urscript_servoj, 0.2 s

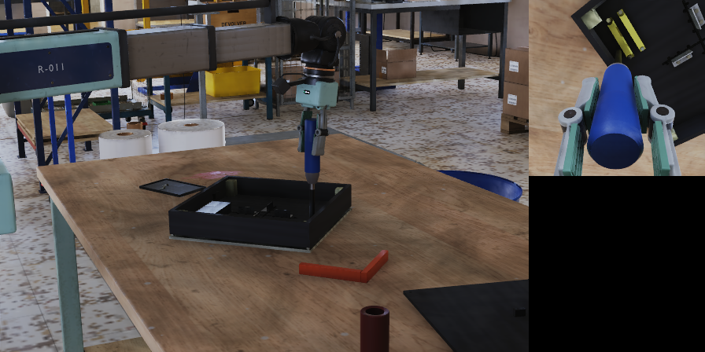R joints -14 91 160 160 0 -99 0, 774 181 197, -14 -3 -99, -25 97 0, 31. Torso joints 685. Base. Camera 16 -1396 583, 37 90 -25, 92 -39 -2
servoj([-0.2465, 1.5806, 0.160, 0.160, -0.0045, -1.7232, -0.0062])
rq_move(173)
set_torso([0.685])
set_base([0.000, 0.000, 0.0000])

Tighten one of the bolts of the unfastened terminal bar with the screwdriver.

servoj([-0.2469, 1.5788, 0.159, 0.159, -0.0042, -1.7210, -0.0060])
rq_move(198)
